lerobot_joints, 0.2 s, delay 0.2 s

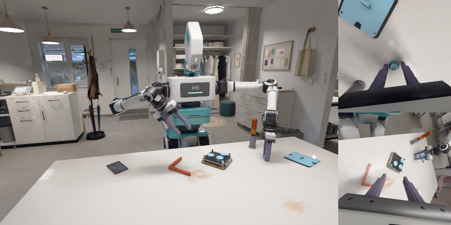R joints 59 60 -47 111 109 -81 77, 418 -155 222, 0 64 -77, 50 66 56, 62. L joints 98 61 -123 101 -91 63 -80, 435 351 12, 0 0 -100, 87 -49 0, 48. Torso joints 332. Base. Camera 1289 -386 535, -96 17 -24, 18 98 -2
{"right_j1.pos": 59.4, "right_j2.pos": 60.2, "right_j3.pos": -47.2, "right_j4.pos": 111.3, "right_j5.pos": 109.2, "right_j6.pos": -80.7, "right_j7.pos": 76.7, "right_grip.pos": 49, "left_j1.pos": 97.6, "left_j2.pos": 60.9, "left_j3.pos": -123.4, "left_j4.pos": 100.8, "left_j5.pos": -91.5, "left_j6.pos": 63.0, "left_j7.pos": -80.2, "left_grip.pos": 37, "t1.pos": 331.5, "forward.pos": 0.0, "left.pos": 0.0, "turn_left.pos": 0.0}

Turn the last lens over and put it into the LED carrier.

{"right_j1.pos": 59.4, "right_j2.pos": 60.2, "right_j3.pos": -47.2, "right_j4.pos": 111.3, "right_j5.pos": 109.2, "right_j6.pos": -80.6, "right_j7.pos": 76.7, "right_grip.pos": 49, "left_j1.pos": 97.7, "left_j2.pos": 61.3, "left_j3.pos": -123.4, "left_j4.pos": 101.2, "left_j5.pos": -91.7, "left_j6.pos": 63.0, "left_j7.pos": -80.2, "left_grip.pos": 33, "t1.pos": 331.5, "forward.pos": -0.1, "left.pos": 0.0, "turn_left.pos": 0.0}
